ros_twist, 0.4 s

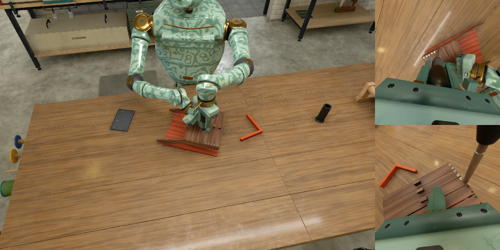R 573 134 91, 34 69 -64, 90 -44 0, 0. L 643 119 224, 0 0 -100, -76 -65 0, 34. Base. Camera 1370 120 1068, -64 -6 -77, -10 99 0

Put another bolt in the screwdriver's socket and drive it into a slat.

right_twist: {linear: {x: 0.000, y: 0.000, z: 0.000}, angular: {x: 0.00, y: 0.00, z: 0.00}}
right_gripper: {position: 0.004}
left_twist: {linear: {x: -0.001, y: 0.002, z: -0.007}, angular: {x: 0.00, y: 0.00, z: 0.00}}
left_gripper: {position: 0.000}
cmd_vel: {linear: {x: 0.000, y: 0.000}, angular: {z: 0.000}}
